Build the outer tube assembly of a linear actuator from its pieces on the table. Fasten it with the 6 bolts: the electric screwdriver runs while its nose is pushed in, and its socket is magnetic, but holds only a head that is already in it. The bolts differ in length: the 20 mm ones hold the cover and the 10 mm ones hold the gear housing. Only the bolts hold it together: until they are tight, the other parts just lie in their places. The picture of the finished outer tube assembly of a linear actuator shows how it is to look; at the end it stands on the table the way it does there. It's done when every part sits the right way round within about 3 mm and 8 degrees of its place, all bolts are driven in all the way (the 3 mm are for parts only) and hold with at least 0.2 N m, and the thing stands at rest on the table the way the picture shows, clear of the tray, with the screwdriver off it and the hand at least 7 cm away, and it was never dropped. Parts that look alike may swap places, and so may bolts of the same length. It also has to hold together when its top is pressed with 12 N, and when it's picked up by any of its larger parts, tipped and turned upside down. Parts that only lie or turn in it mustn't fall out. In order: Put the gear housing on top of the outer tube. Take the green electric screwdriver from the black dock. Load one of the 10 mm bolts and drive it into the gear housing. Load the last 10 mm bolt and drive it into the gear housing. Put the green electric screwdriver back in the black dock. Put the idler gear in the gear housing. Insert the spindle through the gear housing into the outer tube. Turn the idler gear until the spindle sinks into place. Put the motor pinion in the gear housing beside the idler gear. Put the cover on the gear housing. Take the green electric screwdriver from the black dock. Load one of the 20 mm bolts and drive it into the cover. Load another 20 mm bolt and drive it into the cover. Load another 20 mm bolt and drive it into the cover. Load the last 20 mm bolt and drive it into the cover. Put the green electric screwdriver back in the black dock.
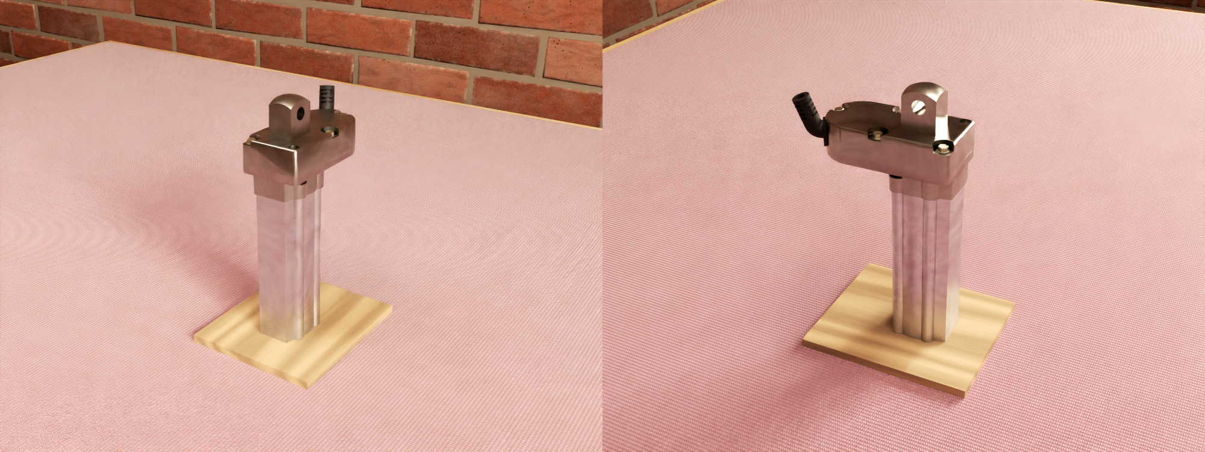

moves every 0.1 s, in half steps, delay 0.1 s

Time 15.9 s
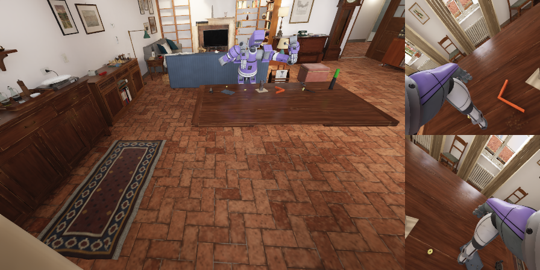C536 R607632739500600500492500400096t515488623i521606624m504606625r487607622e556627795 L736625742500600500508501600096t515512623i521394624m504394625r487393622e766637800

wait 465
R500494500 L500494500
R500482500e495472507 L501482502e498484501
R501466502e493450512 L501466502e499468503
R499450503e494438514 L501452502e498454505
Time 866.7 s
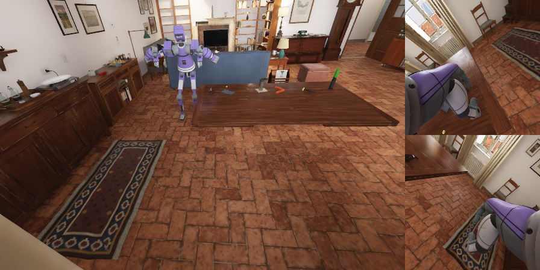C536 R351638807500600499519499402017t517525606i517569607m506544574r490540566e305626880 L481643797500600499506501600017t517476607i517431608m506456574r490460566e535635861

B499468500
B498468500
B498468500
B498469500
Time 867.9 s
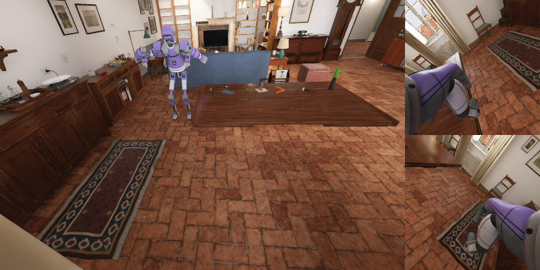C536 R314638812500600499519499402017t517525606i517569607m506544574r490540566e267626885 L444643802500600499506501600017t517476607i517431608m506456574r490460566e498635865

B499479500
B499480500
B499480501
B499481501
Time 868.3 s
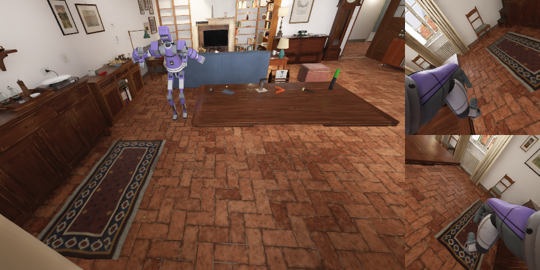C536 R305638813500600499519499402017t517525606i517569607m506544574r490540566e258626886 L435644803500600499506501600017t517476607i517431608m506456574r490460566e489635866

B499483500
B499484499
B499485500
B499486500
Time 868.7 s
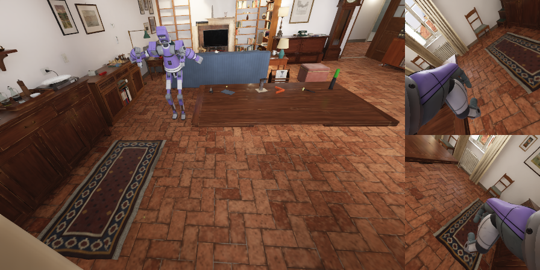C536 R298638814500600499519499402017t517525606i517569607m506544574r490540566e250626887 L427644804500600499506501600017t517476607i517431608m506456574r490460566e481635867

B499488500
B500489500
B500490500
B500491500
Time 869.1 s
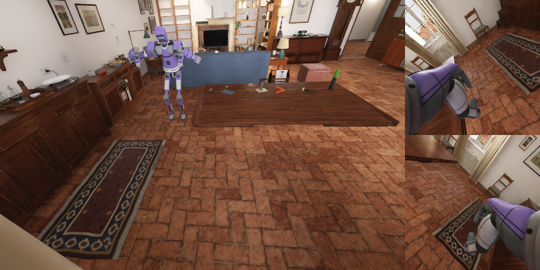C536 R293638814500600499519499402017t517525606i517569607m506544574r490540566e245626888 L422643805500600499506501600017t517476607i517431608m506456574r490460566e476635868

B499492500
B499493500
B500494500
B500496500
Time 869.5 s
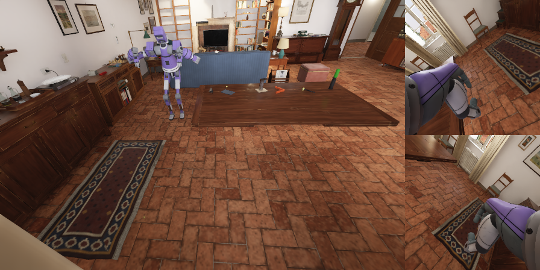C536 R290638815500600499519499402017t517525606i517569607m506544574r490540566e242626888 L419643805500600499506501600017t517476607i517431608m506456574r490460566e472635869

B500497500
hold
hold
B502499500
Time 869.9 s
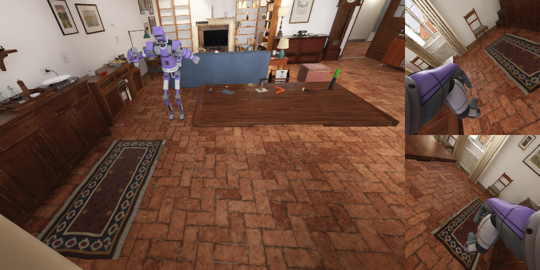C536 R288638815500600499519499402017t517525606i517569607m506544574r490540566e240626888 L418643805500600499506501600017t517476607i517431608m506456574r490460566e471635869

B505498500
B509498500
B513498500
B517497500
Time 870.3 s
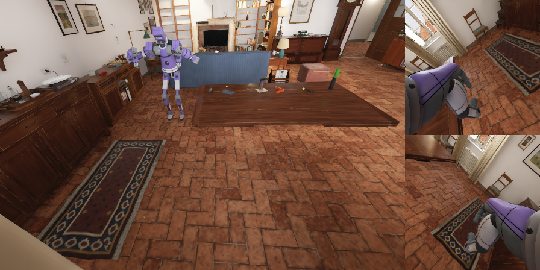C536 R288638812500600499519499402017t517525606i517569607m506544574r490540566e239626886 L417643803500600499506501600017t517476607i517431608m506456574r490460566e470635867

B520496500
B523495500
B527495500
B531495500
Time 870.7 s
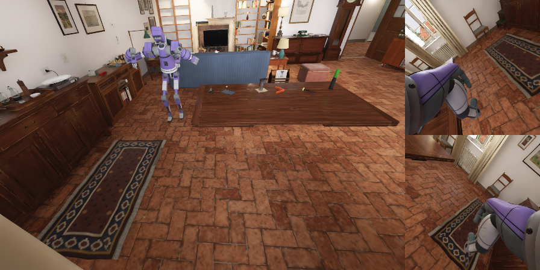C536 R285638804500600499519499402017t517525606i517569607m506544574r490540566e237626878 L415643794500600499506501600017t517476607i517431608m506456574r490460566e468635859

B533494500
B537493500
B540492500
B543492500
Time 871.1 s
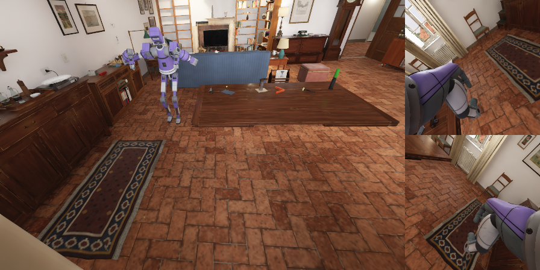C536 R282638789500600499519499402017t517525606i517569607m506544574r490540566e234626864 L411643779500600499506501600017t517476607i517431608m506456574r490460566e464635845

B546491500
B549491500
B552490500
B555490500
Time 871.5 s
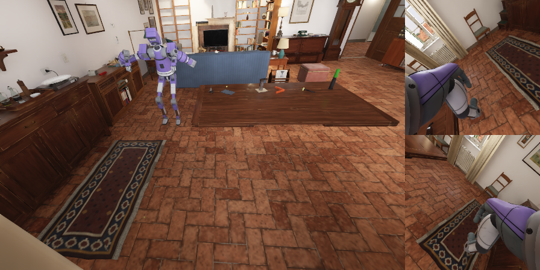C536 R276638769500600499519499402017t517525606i517569607m506544574r490540566e229626845 L406643760500600499506501600017t517476607i517431608m506456574r490460566e459635826

B557489500
B559489500
B562488500
B562488500
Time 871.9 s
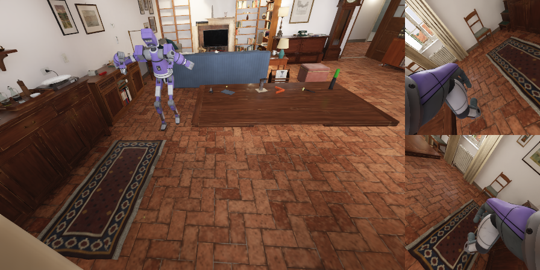C536 R270638744500600499519499402017t517525606i517569607m506544574r490540566e222626821 L399643735500600499506501600017t517476607i517431608m506456574r490460566e453635801

B565488500
B568488500
B568487500
B571486500
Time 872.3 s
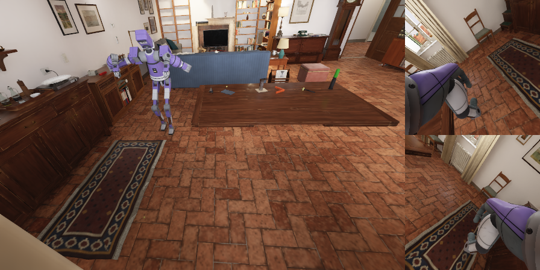C536 R263638717500600499519499402017t517525606i517569607m506544574r490540566e215626794 L392644707500600499506501600017t517476607i517431608m506456574r490460566e446635774

B573486500
B573487500
B574486500
B576486500
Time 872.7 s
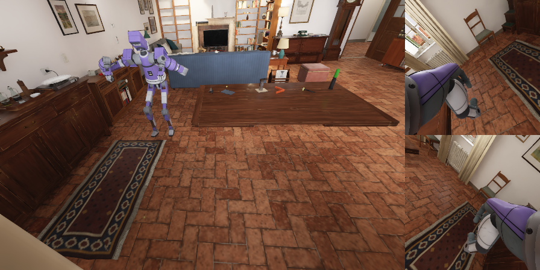C536 R255638686500600499519499402017t517525606i517569607m506544574r490540566e207626764 L384643677500600499506501600017t517476607i517431608m506456574r490460566e438635744

B575486500
B577485500
B577485500
B576486500
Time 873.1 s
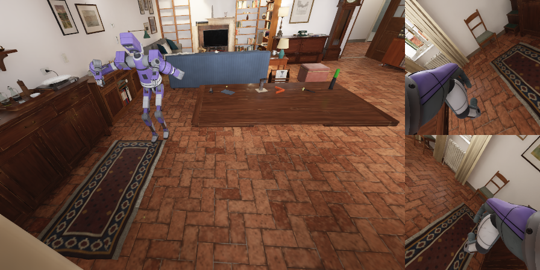C536 R247638658500600499519499402017t517525606i517569607m506544574r490540566e199626732 L376643649500600499506501600017t517476607i517431608m506456574r490460566e429635712

B577486500
B576486500
B575486500
B575486500
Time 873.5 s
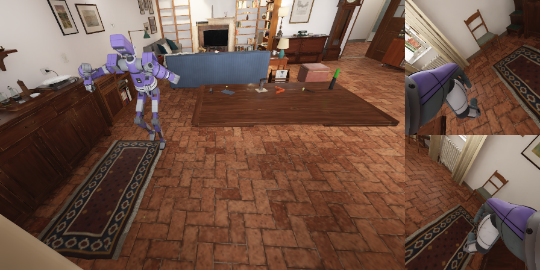C536 R238638622500600500519500402017t517525606i517569607m506544574r490540566e190626699 L367644612500600499506501600017t517476607i517431608m506456574r490460566e421635680

B574486500
B574486500
B572486500
B570487500
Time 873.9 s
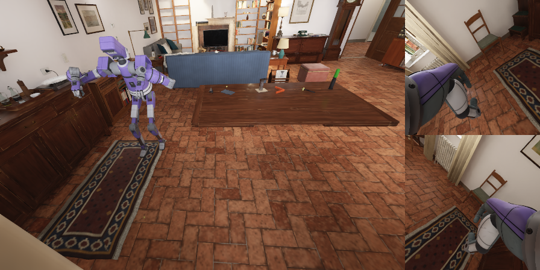C536 R229638590500600500519500402017t517525606i517569607m506544574r490540566e182626668 L359644581500600499506501600017t517476607i517431608m506456574r490460566e412635648

B569487500
B568487500
B568487500
B566488499
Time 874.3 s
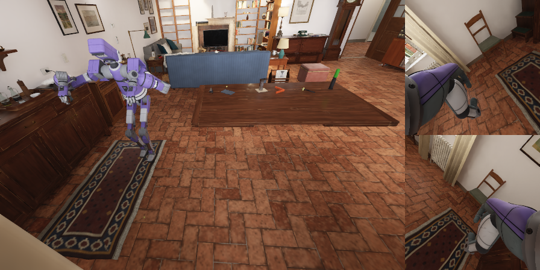C536 R222638562500600499519499402017t517525606i517569607m506544574r490540566e174626639 L351643552500600499506501600017t517476607i517431608m506456574r490460566e405635619

B563488499
B560488500
B557489501
B556490500
